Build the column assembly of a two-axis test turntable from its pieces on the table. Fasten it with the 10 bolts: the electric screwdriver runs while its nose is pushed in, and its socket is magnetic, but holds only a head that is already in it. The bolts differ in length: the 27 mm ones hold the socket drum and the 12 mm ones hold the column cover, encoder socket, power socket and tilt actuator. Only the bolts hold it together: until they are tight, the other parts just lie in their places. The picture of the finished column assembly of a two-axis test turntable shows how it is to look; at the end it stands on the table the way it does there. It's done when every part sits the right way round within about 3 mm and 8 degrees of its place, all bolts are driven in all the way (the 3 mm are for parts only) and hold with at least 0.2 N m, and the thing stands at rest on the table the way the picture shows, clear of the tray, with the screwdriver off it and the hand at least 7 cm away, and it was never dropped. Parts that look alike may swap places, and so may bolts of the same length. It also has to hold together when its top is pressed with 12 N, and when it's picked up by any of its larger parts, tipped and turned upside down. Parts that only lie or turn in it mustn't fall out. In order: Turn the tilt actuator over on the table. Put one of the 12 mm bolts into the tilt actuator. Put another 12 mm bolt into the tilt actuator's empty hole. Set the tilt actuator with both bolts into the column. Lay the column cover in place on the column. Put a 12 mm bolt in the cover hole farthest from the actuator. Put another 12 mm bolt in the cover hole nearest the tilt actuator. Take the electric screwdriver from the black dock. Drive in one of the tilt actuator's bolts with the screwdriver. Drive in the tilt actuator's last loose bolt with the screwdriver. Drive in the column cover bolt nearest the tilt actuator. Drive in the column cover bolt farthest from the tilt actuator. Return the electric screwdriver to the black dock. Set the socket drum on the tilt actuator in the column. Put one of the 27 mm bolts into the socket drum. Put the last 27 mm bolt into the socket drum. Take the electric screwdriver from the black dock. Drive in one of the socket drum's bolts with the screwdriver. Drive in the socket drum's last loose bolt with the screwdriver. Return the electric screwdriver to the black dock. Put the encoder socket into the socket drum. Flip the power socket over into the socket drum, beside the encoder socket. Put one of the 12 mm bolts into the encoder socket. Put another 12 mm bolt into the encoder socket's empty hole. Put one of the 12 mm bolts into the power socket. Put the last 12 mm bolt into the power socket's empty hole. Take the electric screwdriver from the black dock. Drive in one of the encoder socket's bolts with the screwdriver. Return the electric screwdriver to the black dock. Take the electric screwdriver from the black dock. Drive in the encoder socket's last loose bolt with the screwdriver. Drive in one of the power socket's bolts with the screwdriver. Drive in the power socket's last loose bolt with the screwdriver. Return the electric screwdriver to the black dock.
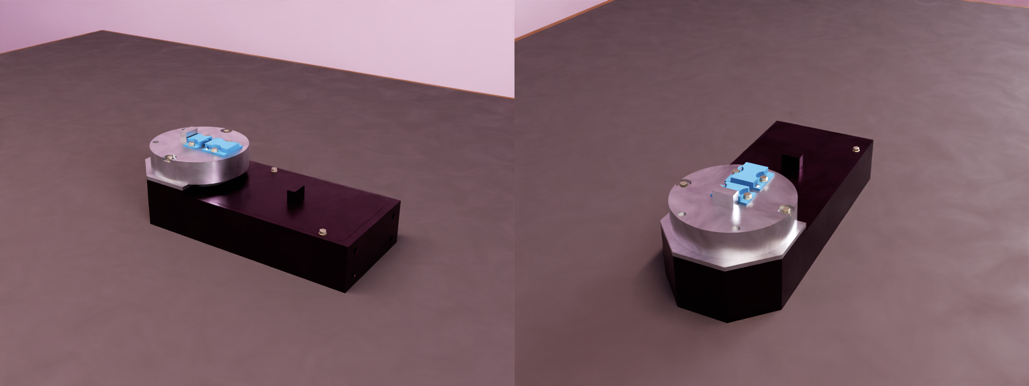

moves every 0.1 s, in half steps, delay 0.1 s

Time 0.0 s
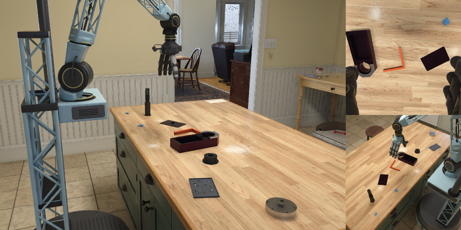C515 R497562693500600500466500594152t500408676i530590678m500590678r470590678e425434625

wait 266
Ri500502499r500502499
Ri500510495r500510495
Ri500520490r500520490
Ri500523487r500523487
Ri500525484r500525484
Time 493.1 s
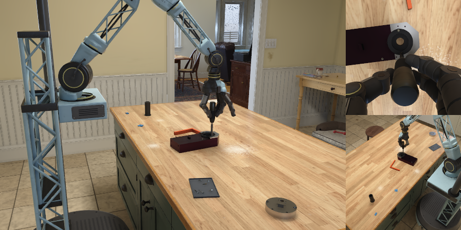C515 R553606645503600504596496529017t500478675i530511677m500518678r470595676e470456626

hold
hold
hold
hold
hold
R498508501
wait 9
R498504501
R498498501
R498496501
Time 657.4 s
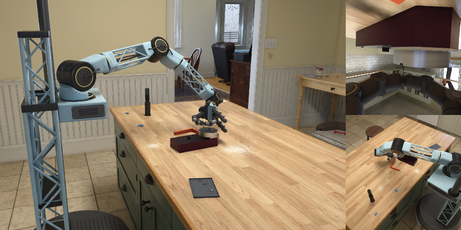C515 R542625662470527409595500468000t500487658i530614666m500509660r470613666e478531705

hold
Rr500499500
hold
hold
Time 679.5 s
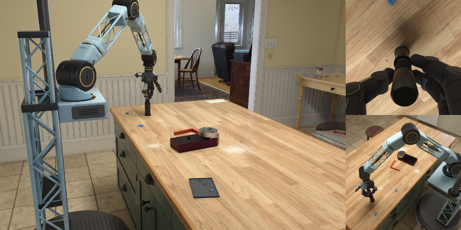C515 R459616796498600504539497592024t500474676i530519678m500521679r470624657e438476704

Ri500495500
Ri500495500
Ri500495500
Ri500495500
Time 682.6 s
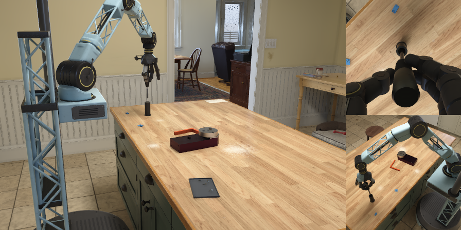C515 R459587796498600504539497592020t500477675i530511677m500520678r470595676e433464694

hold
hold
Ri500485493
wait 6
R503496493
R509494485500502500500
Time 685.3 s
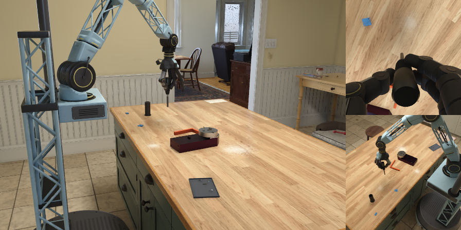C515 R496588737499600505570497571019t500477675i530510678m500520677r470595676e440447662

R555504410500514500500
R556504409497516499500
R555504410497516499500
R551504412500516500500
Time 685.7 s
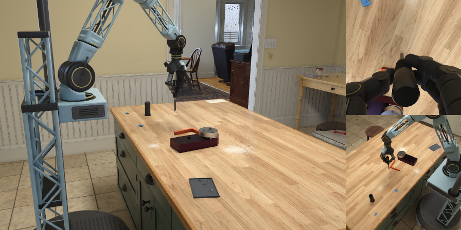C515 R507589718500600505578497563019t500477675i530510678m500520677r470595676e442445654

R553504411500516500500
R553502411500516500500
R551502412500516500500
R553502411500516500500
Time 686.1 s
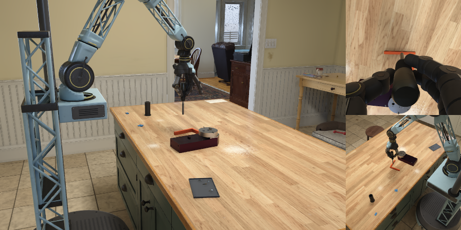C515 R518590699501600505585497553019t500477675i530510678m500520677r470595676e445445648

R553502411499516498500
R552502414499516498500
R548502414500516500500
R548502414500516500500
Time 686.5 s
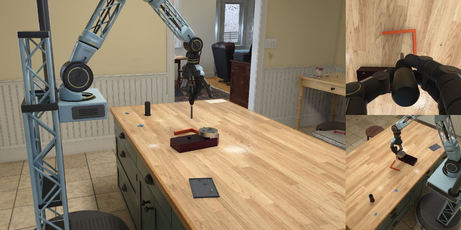C515 R530591681502600505590496543019t500477675i530510678m500520677r470595676e449445642

R551502415500516500500m500483493
R553500418499516498500
R555502417499516498500
R556502416500516500500
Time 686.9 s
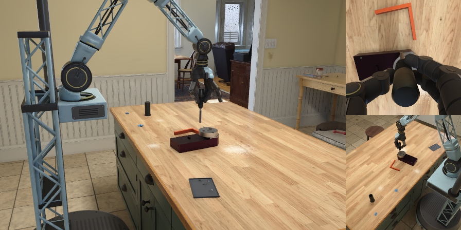C515 R540592663502600505595496532019t500477675i530510678m500520677r470595676e454447636

R551502419500514500500
R543504429500512500500
R531502448499508498500
R520500464499506498500
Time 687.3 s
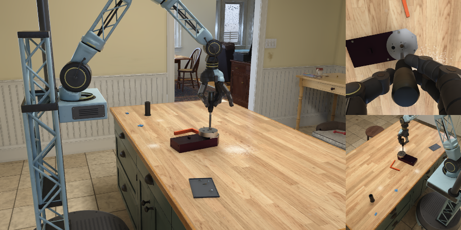C515 R551593646502600505598497522019t500477675i530510678m500520677r470595676e461450631

R509500480
hold
R500498500
hold
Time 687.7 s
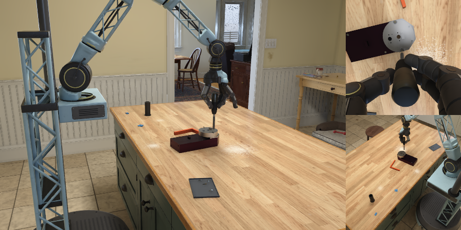C515 R554593641503600505598496519019t500477675i530510678m500520677r470595676e462451629

hold
hold
hold
hold
hold
hold
hold
hold
Rm500482493
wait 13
R499500503
R499504506
R497508507
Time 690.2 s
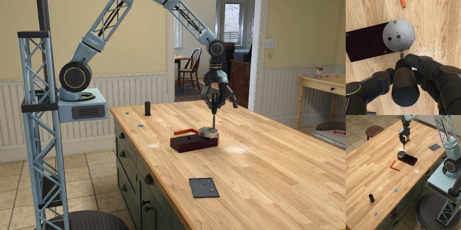C515 R554593641503600504598496519019t500477675i530510678m500520677r470595676e462451630

R497512507
R497512507
R498508504
R498504501
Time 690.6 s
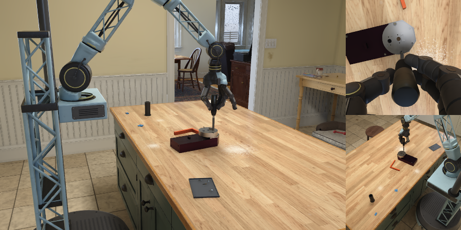C515 R553596643503600504598496519019t500477675i530510678m500520677r470595676e463452630

R498500501
hold
hold
hold
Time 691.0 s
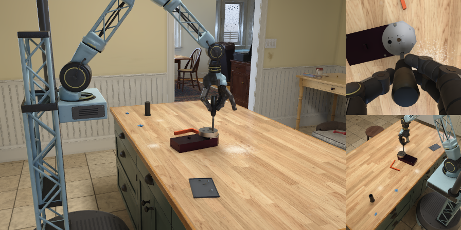C515 R553597643503600504598496519019t500477675i530510678m500520677r470595676e464452631

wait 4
Rt500517494
R500502500
R500508500
R500510500t500518493i500486494
R499510498
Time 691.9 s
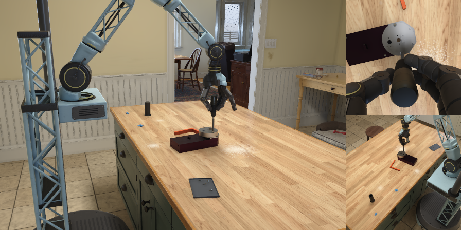C515 R553597643503600505598496519019t500477675i530510677m500520677r470595676e464452631

hold
hold
hold
R500508500
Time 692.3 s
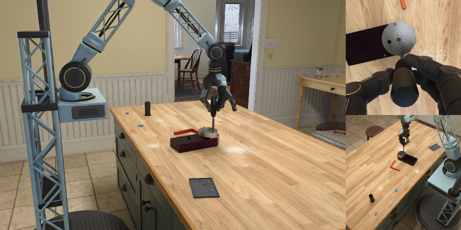C515 R553597643503600505598496519019t500477675i530510677m500520677r470595676e464453630

hold
hold
R498506501
hold
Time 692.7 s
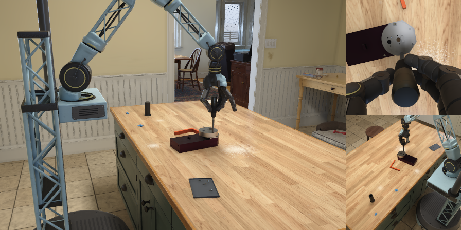C515 R553598643503600505598496519019t500477675i530510677m500520677r470595676e465453630

R498508501
hold
R500508500
R500508500
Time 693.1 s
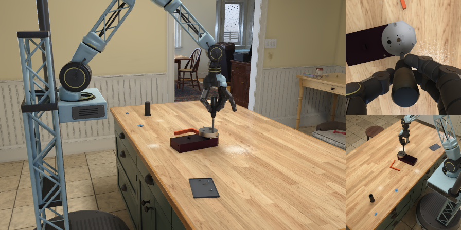C515 R553598643503600505598496519019t500477675i530510677m500520677r470595676e465453630

hold
R498508501
hold
R498508501
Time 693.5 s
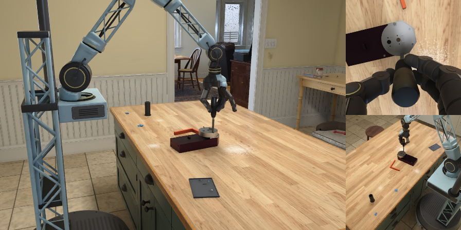C515 R553598643503600505598496519019t500477675i530510677m500520677r470595676e465453630

hold
hold
R498508501
hold
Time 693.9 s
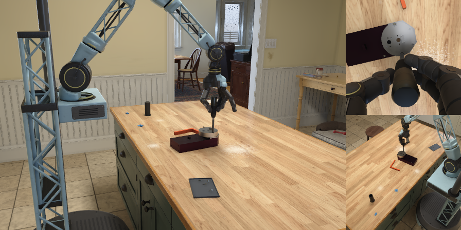C515 R553598643503600505598496519019t500477675i530510677m500520677r470595676e465453631

R500510500
hold
hold
hold
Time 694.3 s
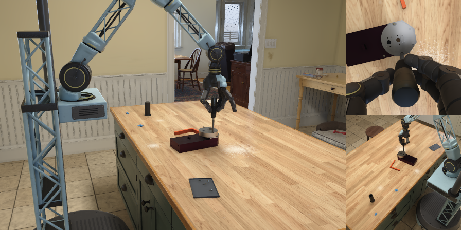C515 R553599643503600505598496519019t500477675i530510677m500520677r470595676e465453631

hold
hold
hold
hold
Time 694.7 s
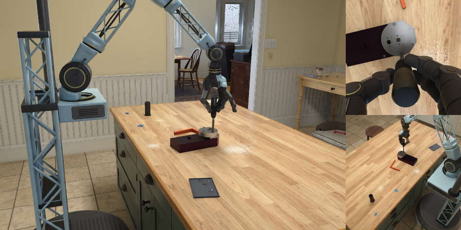C515 R553599643503600505598496519019t500477675i530510677m500520677r470595676e465453631

R498508501
hold
R498510501
hold
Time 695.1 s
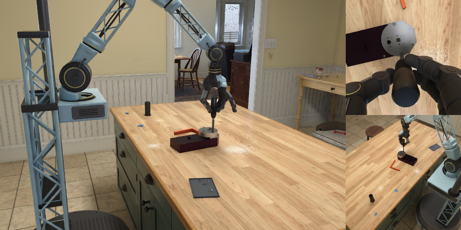C515 R553599643503600505598496519019t500477675i530510677m500520677r470595676e465453631

R497508499
hold
hold
hold
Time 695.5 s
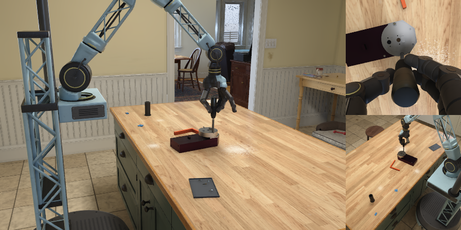C515 R553599643503600505598496519019t500477675i530510677m500520677r470595676e465453630

hold
R498508501
hold
R500510500
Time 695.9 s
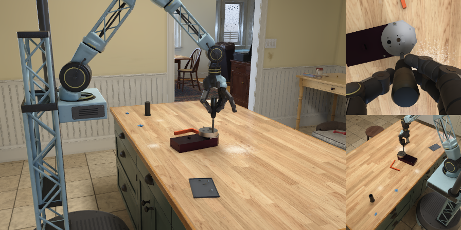C515 R553599643503600505598496519019t500477675i530510677m500520677r470595676e465453630

R500508500
hold
R498508501
hold
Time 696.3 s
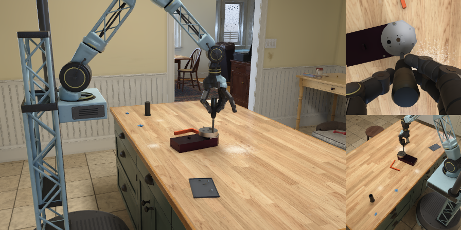C515 R553599643503600505598496519019t500477675i530510677m500520677r470595676e465453630

hold
hold
Rm500482492
hold
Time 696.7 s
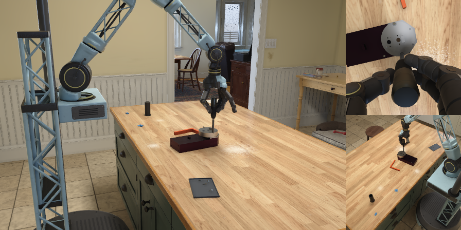C515 R553599643503600505598496519019t500477675i530510677m500520677r470595676e465454630

R498508501
hold
R498510501
hold
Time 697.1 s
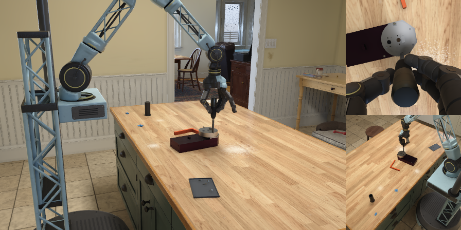C515 R553600643503600505598496519019t500477675i530510677m500520677r470595676e465454630

hold
R500506500
hold
R498508501
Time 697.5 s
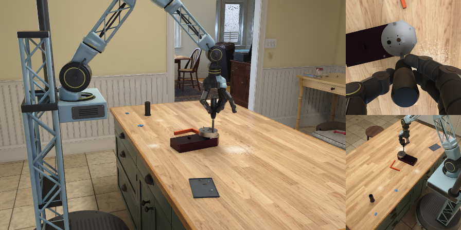C515 R553600643503600505598496519019t500477675i530510677m500520677r470595676e465454630

hold
hold
R501508502
hold
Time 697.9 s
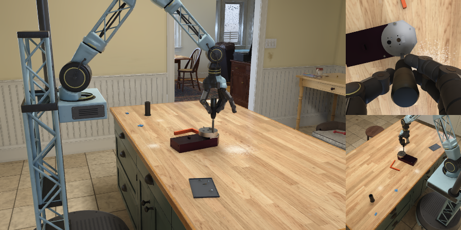C515 R553600643503600505598496519019t500477675i530510677m500520677r470595676e465454631

hold
R498508501
Ri500492496m500480492
Ri500491496
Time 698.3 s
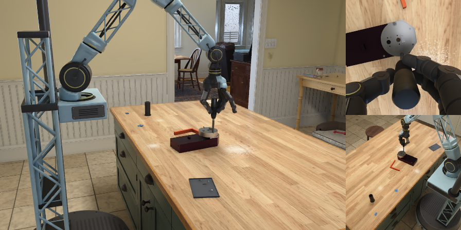C515 R553600643503600505598496520020t500477675i530507676m500520677r470595676e466454631

hold
hold
hold
hold
Re507502484
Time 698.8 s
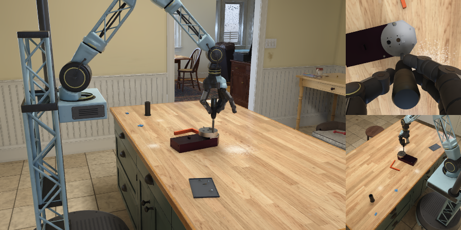C515 R553600643503600505598496519020t500477675i530508676m500520677r470595676e466454631

hold
R499502498
R498498501
R498490501
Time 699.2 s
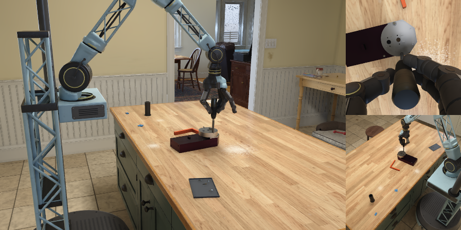C515 R553600643503600505598496519020t500477675i530508676m500520677r470595676e466454628

R500484500
R501480502i500491496
R499482503
R500492500
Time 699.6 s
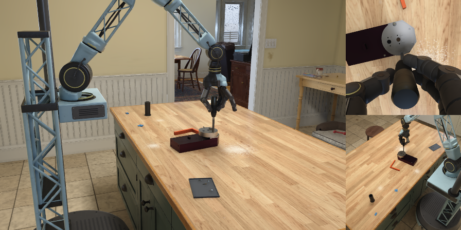C515 R553597643503600505598496519020t500477675i530508677m500520677r470595676e464452628

R500496500
hold
hold
hold
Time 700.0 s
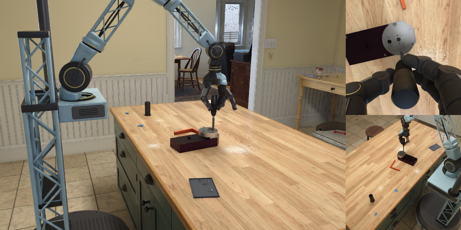C515 R553596643503600504598496519020t500477675i530508677m500520677r470595676e464452628

hold
hold
hold
hold
Ri500492497
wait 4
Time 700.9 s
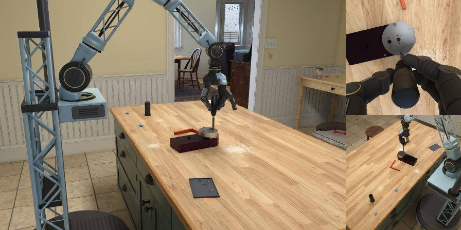C515 R553596643503600504598496519020t500477675i530508677m500520677r470595676e464452628

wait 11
Rt500518493
hold
hold
hold
hold
hold
hold
hold
hold
hold
hold
Rm500480492
hold
hold
hold
hold
hold
hold
Ri500493497
hold
hold
R496496509
R491492520
R480488540501500502500
R473486555
R467488565503500501500
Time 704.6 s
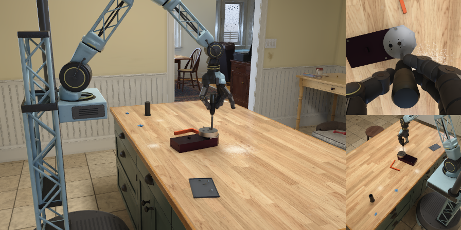C515 R551595647503600505598497519020t500477675i530508677m500520677r470595676e462451630

R466490563
R473492547501500502500
R484494531501500502500
R493498516
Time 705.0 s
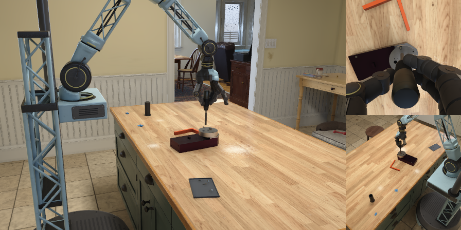C515 R545593660502600506598497519020t500477675i530508677m500520677r470595676e458449634

R498498504
hold
hold
hold
hold
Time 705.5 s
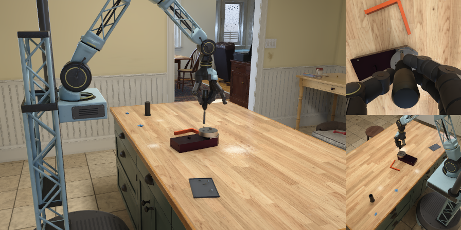C515 R544593662502600506598497519020t500477675i530508677m500520677r470595676e458449635

hold
hold
hold
hold
Rt500519493
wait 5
Ri500493498
hold
hold
Ri500493497
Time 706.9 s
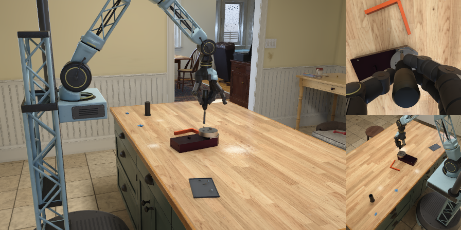C515 R544593662502600506598497519020t500477675i530508677m500521677r470595676e458449635

R498500501
R498504501
R498508504
R498512504
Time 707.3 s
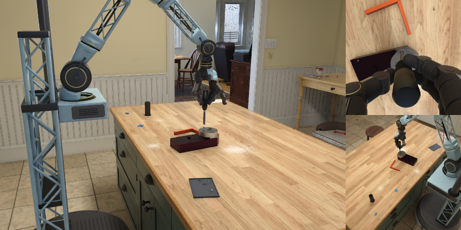C515 R544594662502600506598497519020t500477675i530508677m500521677r470595676e458449635

R498512504
R497510502
R498506501
hold
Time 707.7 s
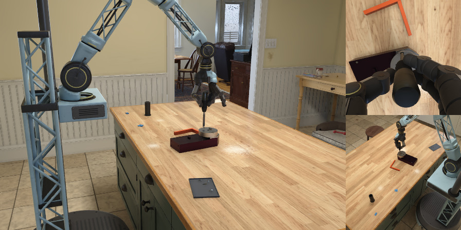C515 R543596663502600506598497519020t500477675i530508677m500521677r470595676e459450636

R500500500
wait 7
R500500500
R500504500
R500508500
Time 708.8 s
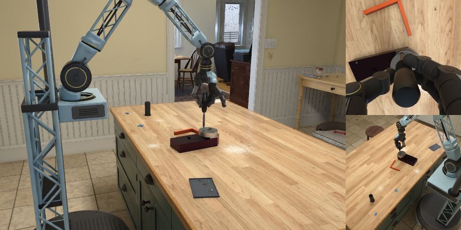C515 R543597663502600506598497519020t500477675i530508677m500521677r470595676e459450636

R499510498
hold
hold
hold
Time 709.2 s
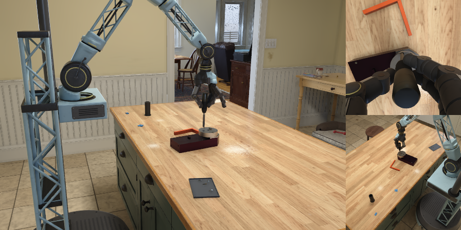C515 R543598663502600506598497519020t500477675i530508677m500521677r470595676e460450636

R500506500
hold
R498506501
R498508501
hold
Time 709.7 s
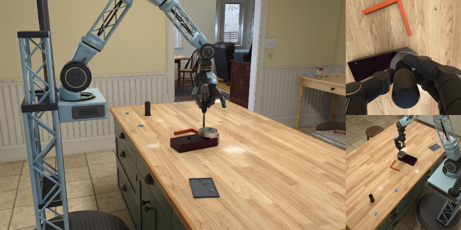C515 R543598663502600506598497519020t500477675i530508677m500521677r470595676e460450636

hold
hold
R499508498
hold
